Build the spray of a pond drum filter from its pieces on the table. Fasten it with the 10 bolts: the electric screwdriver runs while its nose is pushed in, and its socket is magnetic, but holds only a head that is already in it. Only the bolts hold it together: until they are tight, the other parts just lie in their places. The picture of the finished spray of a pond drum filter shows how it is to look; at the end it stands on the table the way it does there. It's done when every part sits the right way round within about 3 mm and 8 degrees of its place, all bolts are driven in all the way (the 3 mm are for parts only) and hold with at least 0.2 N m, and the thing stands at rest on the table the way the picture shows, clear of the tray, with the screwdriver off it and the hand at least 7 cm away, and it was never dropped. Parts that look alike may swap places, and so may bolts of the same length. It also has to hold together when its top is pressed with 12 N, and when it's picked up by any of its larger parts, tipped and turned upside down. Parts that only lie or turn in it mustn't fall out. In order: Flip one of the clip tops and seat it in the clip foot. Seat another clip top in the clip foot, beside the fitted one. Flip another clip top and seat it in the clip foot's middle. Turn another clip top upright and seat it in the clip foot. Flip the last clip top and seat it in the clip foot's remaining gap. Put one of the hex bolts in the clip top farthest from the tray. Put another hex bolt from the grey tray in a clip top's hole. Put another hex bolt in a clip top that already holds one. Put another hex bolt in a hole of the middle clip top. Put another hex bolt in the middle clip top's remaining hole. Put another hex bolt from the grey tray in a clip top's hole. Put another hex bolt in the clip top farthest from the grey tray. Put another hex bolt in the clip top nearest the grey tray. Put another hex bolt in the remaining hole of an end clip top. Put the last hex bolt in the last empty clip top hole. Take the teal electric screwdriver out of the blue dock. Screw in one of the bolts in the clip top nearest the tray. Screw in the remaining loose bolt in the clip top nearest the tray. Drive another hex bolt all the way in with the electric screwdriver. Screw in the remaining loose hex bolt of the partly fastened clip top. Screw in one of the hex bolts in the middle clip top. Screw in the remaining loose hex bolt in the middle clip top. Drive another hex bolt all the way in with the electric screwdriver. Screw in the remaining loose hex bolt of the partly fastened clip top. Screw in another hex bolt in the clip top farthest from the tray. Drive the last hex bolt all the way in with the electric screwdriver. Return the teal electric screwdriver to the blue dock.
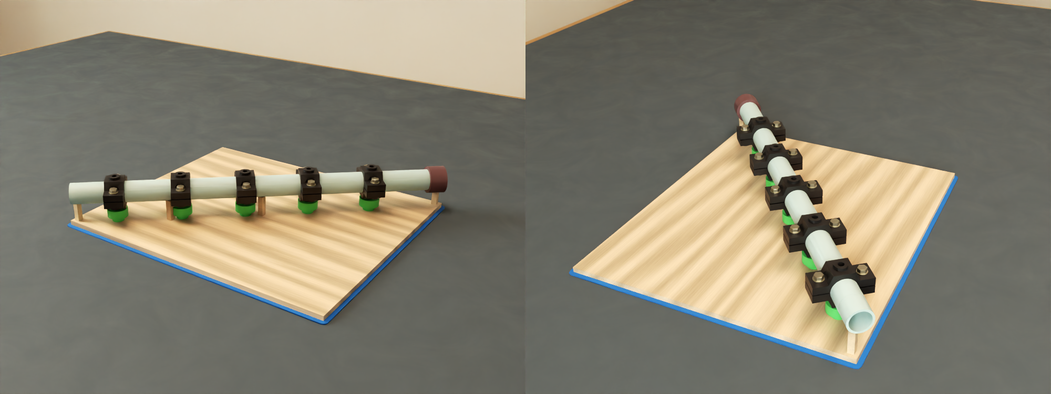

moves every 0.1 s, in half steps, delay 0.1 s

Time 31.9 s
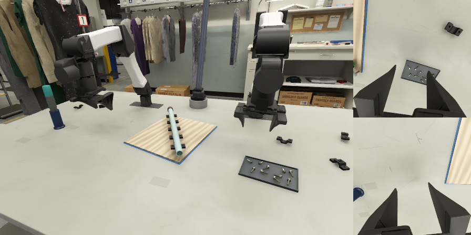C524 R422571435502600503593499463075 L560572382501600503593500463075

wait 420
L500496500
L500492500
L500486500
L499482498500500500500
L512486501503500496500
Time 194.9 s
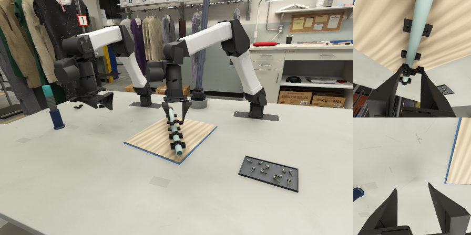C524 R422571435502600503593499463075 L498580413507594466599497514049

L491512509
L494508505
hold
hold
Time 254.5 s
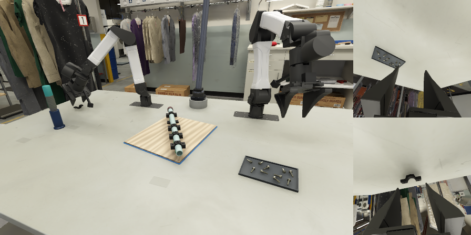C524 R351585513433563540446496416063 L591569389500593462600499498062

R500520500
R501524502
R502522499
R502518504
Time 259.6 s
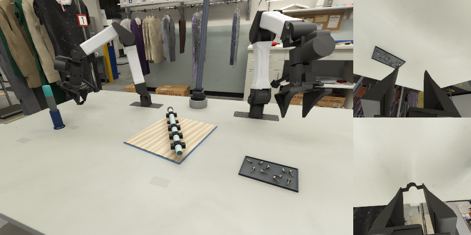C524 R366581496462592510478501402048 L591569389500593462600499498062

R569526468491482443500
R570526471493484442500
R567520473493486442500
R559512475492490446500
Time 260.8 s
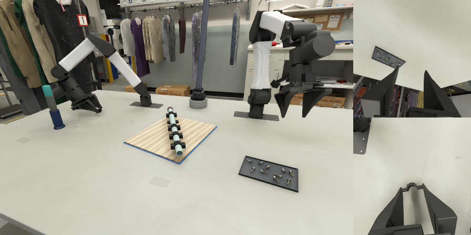C524 R393591486540591498495500400048 L591569389500593462600499498062

hold
R504506498
hold
hold
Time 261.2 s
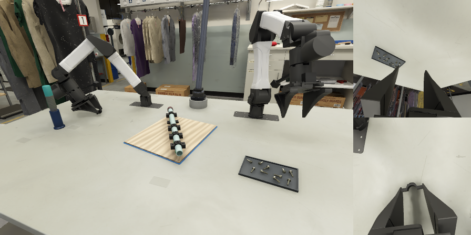C524 R393592486540592498495500400048 L591569389500593462600499498062

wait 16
R502504499
R502508499
R501512502502500499500
R500512500
R500512500500500500514
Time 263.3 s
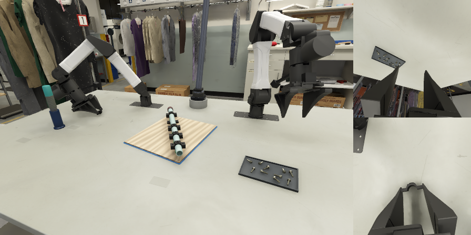C524 R393593486540592498495500400048 L591569389500593462600499498062

hold
R502506499499500498506
hold
hold
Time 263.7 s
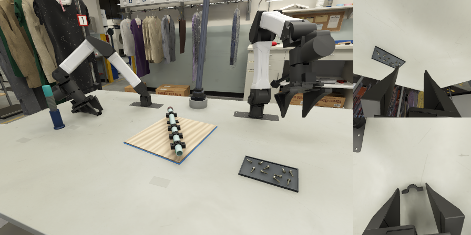C524 R393594486540591498494500400063 L591569389500593462600499498062

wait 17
R500500500502498504500
R500494500503498512500
R500492500502498523500
R499490498502498532500
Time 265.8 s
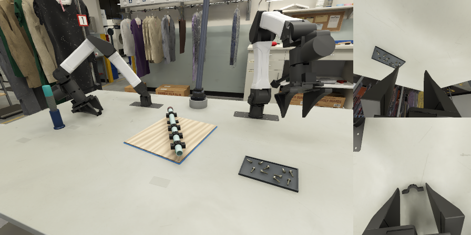C524 R393594486536593499495501400063 L591569389500593462600499498062

R496492497504498542500
R494494496504498551500
R495496498504498556500
R495496498502498556500
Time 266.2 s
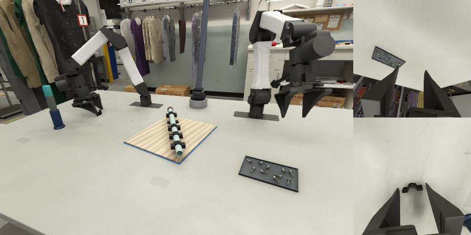C524 R393592486507600501497501400063 L591569389500593462600499498062

R495498498502498556500
R497498499503500554500
R497498499503500554500
R496496497502500556500
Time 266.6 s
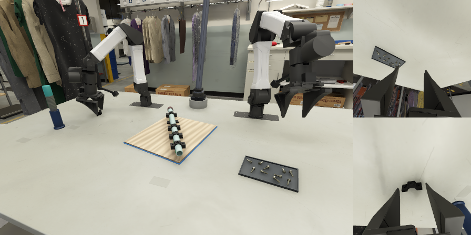C524 R392592485473596502498501400063 L591569389500593462600499498062

R497496499500500553500
R500494500499502549500
R500494500498502543500
R502494499497502537500
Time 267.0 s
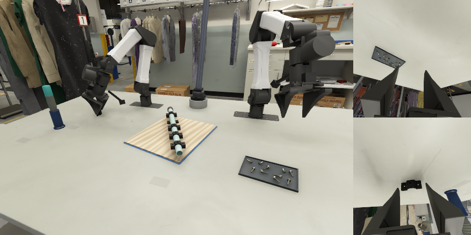C524 R391591485438579502498500400063 L591569389500593462600499498062

R501496502496504529500
R501496502495504522500
R501496502496502515500
R502496499499502512500
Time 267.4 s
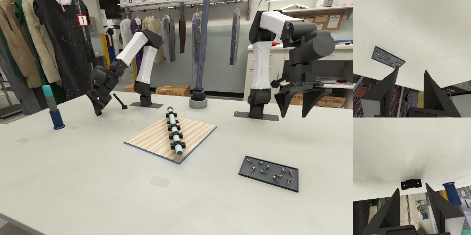C524 R392590485425566501496497400063 L591569389500593462600499498062

R500498500499502507500
R500500500498500505500
hold
hold
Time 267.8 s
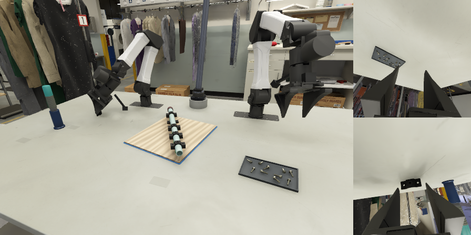C524 R392590485422563500496496400063 L591569389500593462600499498062

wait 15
R499502503
R499508507503502501500
R499512507
R499512503502500499500
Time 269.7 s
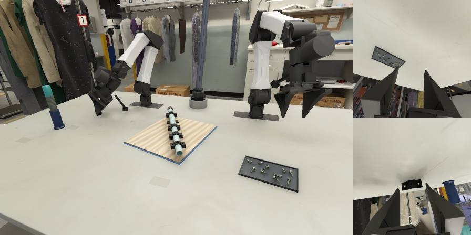C524 R392590485422563501495497400063 L591569389500593462600499498062

R500510500
hold
hold
R501504502500500500482
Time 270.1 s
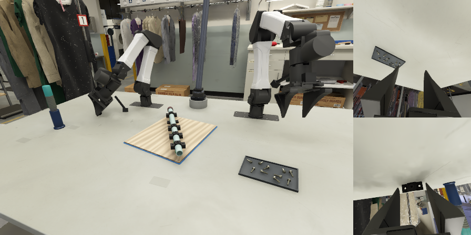C524 R392592485422563501496497400063 L591569389500593462600499498062

R501504502
hold
R500502500499500498495
hold
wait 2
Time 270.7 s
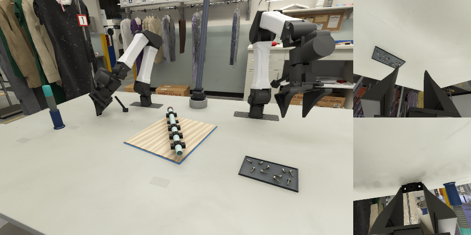C524 R392592486422563501495497400048 L591569389500593462600499498062

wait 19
R500496500500500500500
R500488500
R498480501
R496476500
R499476494499498498500
R506476489503492492500
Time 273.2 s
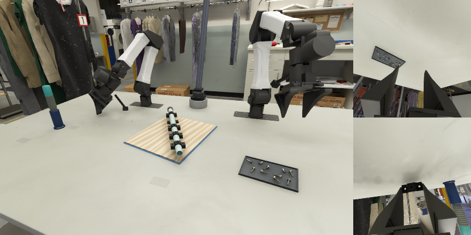C524 R392590486423563502496497400048 L591569389500593462600499498062

R511480481508486483500
R519486474510480473500
R526494466513474461500
R536500463515470453500
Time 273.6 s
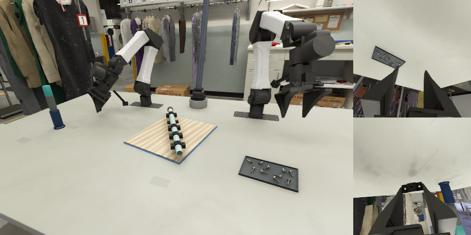C524 R394586482430571498504501400048 L591569389500593462600499498062

R542504463516470448500
R546506467517472446500
R546508472516474444500
R548510475516476444500
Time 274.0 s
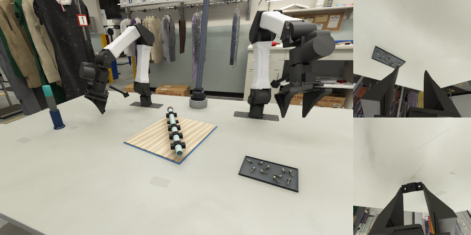C524 R402587476459591497524508403048 L591569389500593462600499498062

R550512479518480443500
R549514482518484443500
R545512483517488446500
R542510485515490451500
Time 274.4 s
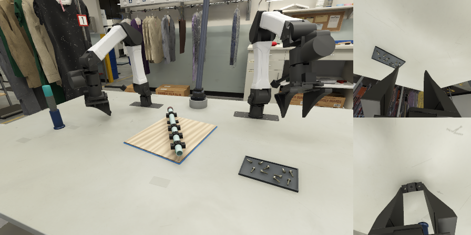C524 R411589472496600505540506408048 L591569389500593462600499498062

R535506486513492456500
R530506488511494462500
R522504490508498470500
R518504492505498478500
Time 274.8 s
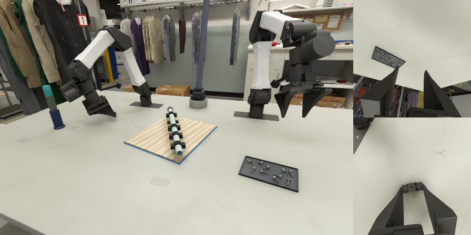C524 R418591469525596515545502411048 L591569389500593462600499498062

R513504494504498485500
R508506498504498489500
R504508500
R503510501
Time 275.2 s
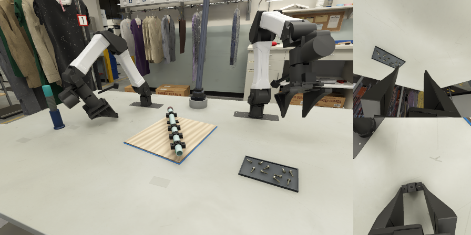C524 R421592468536592518546500411048 L591569389500593462600499498062

hold
hold
R504504500501500497500
hold
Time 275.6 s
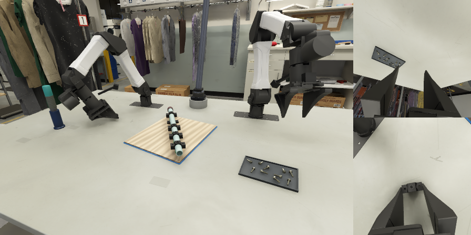C524 R420593468536591519546500411048 L591569389500593462600499498062

hold
hold
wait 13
R503506501499502498500
R503510501
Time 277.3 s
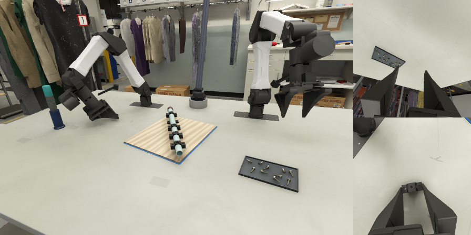C524 R421594468536591519546500411048 L591569389500593462600499498062

R504512498
R502512499500500500514
hold
R501504502502500499511
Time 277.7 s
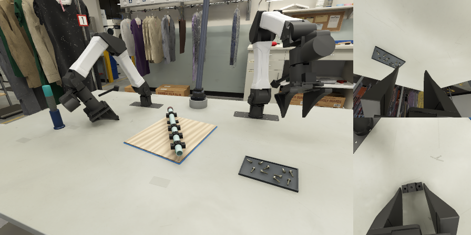C524 R421595468536591518546500411062 L591569389500593462600499498062

hold
hold
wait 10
R500500500499500503500
R500494500496500511500
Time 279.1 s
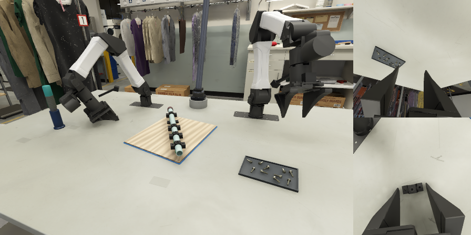C524 R421596468537591519546500411064 L591569389500593462600499498062

R499488498491500519500
R499486498486498531500
R496490497479498541500
R496494497476500549500
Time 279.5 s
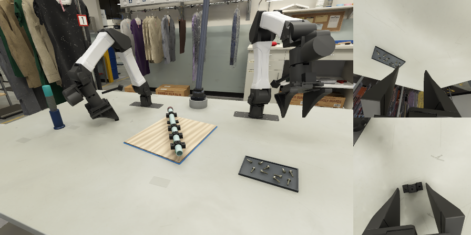C524 R421594468522597512547500412064 L591569389500593462600499498062

R496496495473500550500
R496498495474500548500
R496498495477502544500
R496498497481502535500
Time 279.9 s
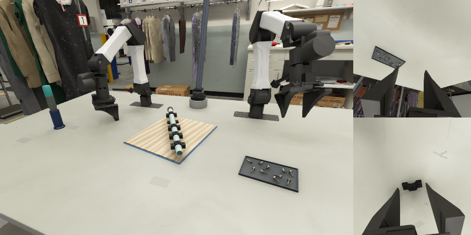C524 R420592467490599494547499412064 L591569389500593462600499498062

R497498499482502528500
R496500497486502522500
R499500498490502516500
R499500498494500511500
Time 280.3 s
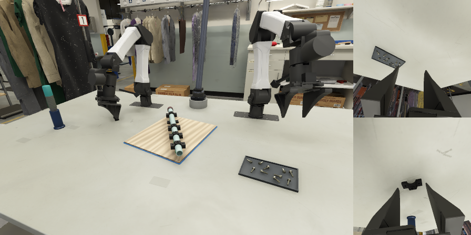C524 R420592467472595484546498411064 L591569389500593462600499498062

R499500498495500509500
R499500498
R500500500497502504500
hold
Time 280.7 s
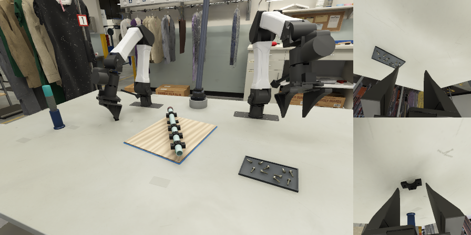C524 R420592466468593481546498411064 L591569389500593462600499498062

R500500500498500501500
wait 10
R499498498
hold
hold
hold
hold
hold
R499500498
R498504501500500500500
R498510501499498498500
R499514503501498497500
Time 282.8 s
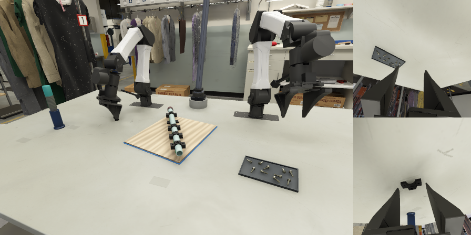C524 R419592467468593481546497411064 L591569389500593462600499498062

R499514503502500499500
hold
hold
hold
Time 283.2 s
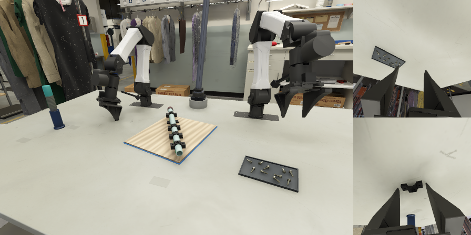C524 R419594467468593481546497411064 L591569389500593462600499498062

R501502502500500500482
hold
hold
R500502500500502500495
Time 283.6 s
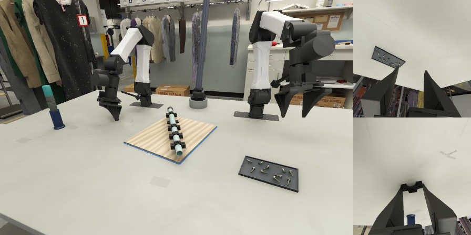C524 R419594467468593481546497411048 L591569389500593462600499498062

hold
hold
R499502503
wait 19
R500494500
R500486500
R498478501
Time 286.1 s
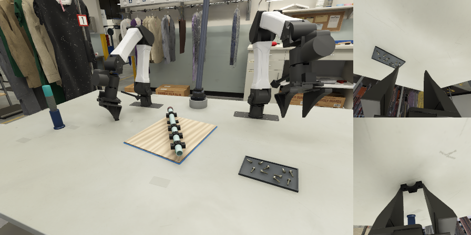C524 R420594467469593481546497411048 L591569389500593462600499498062

R498476496498500501500
R507476486498492501500
R513476476500486500500
R527474459500476500500
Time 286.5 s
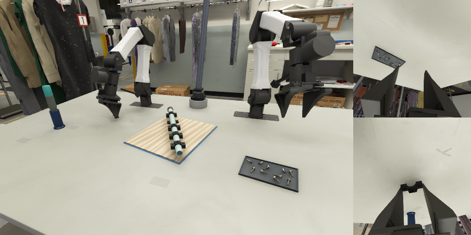C524 R420590466469593481547497412048 L591569389500593462600499498062

R539474442499466498500
R555476430499458498500
R570476423502452499500
R583478423502450499500
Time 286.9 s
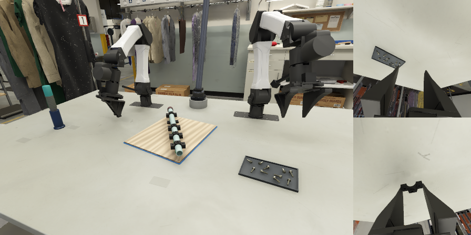C524 R428586456474593474564496423048 L591569389500593462600499498062

R591480426502450499500
R595484438502452499500
R601486446502452499500
R608486456502452499500
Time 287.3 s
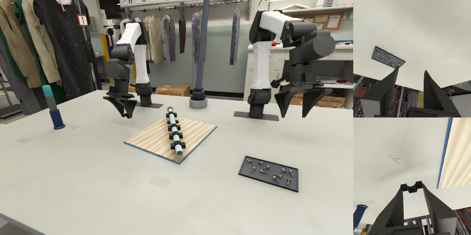C524 R445582441484593467586497449048 L591569389500593462600499498062

R611488463502454499500
R612490474502456499500
R612492480502456499500
R607494487502460499500
